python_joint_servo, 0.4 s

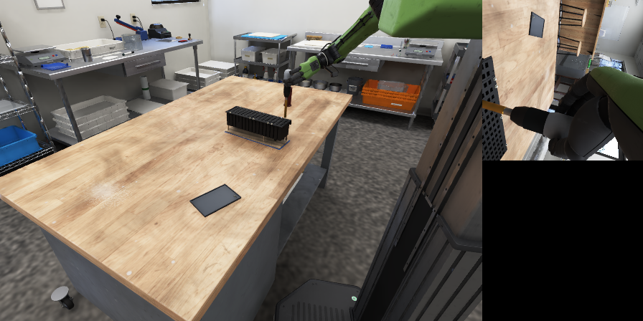R joints -37 65 48 68 -20, 293 -610 280, 85 -23 -48, 25 97 -1, 28, tips 15 27 124, 23 70 125, 7 68 125, -10 43 56. Torso joints 924. Base. Camera 274 539 606, 16 -83 -54, -98 -19 0
arm.servo_j([-0.646, 1.137, 0.843, 1.184, -0.353])
arm.gripper.move(0.028)
arm.move_thumb(0.015, 0.027, 0.124)
arm.move_index(0.023, 0.070, 0.125)
arm.move_middle(0.007, 0.068, 0.125)
arm.move_ring(-0.010, 0.043, 0.056)
torso.move(0.924)
base.move(0.000, 0.000, 0.000)

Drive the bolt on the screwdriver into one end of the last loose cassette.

arm.servo_j([-0.628, 1.124, 0.813, 1.213, -0.351])
arm.gripper.move(0.012)
arm.move_thumb(0.018, 0.060, 0.111)
arm.move_index(0.021, 0.052, 0.121)
arm.move_middle(0.006, 0.053, 0.119)
arm.move_ring(-0.011, 0.042, 0.056)
